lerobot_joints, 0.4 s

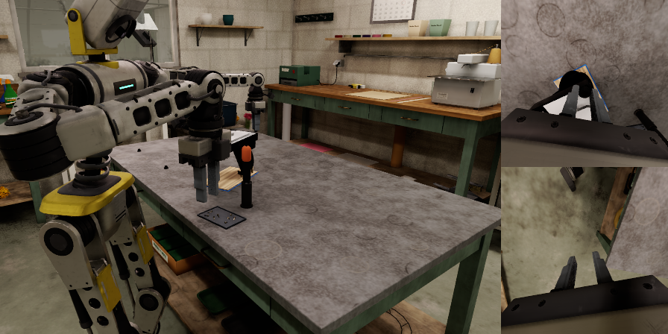R joints 77 60 -68 114 89 -103 72, 399 -259 1051, -1 0 -100, 34 94 0, 30. L joints 57 78 -53 49 82 -88 -1, 360 677 978, 1 1 -100, 50 -87 0, 22. Torso joints 472. Base. Camera 591 -919 1336, -15 94 -32, 99 16 0
{"right_j1.pos": 77.4, "right_j2.pos": 59.9, "right_j3.pos": -68.0, "right_j4.pos": 113.7, "right_j5.pos": 88.7, "right_j6.pos": -102.7, "right_j7.pos": 72.3, "right_grip.pos": 28, "left_j1.pos": 57.0, "left_j2.pos": 78.0, "left_j3.pos": -53.2, "left_j4.pos": 49.1, "left_j5.pos": 82.1, "left_j6.pos": -88.3, "left_j7.pos": -1.0, "left_grip.pos": 20, "t1.pos": 472.3, "forward.pos": 0.0, "left.pos": 0.0, "turn_left.pos": 0.0}

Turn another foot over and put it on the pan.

{"right_j1.pos": 77.4, "right_j2.pos": 59.9, "right_j3.pos": -68.0, "right_j4.pos": 113.7, "right_j5.pos": 88.7, "right_j6.pos": -102.7, "right_j7.pos": 72.3, "right_grip.pos": 28, "left_j1.pos": 56.1, "left_j2.pos": 77.8, "left_j3.pos": -53.3, "left_j4.pos": 48.9, "left_j5.pos": 82.5, "left_j6.pos": -87.2, "left_j7.pos": -1.1, "left_grip.pos": 10, "t1.pos": 472.3, "forward.pos": 0.0, "left.pos": 0.0, "turn_left.pos": 0.0}
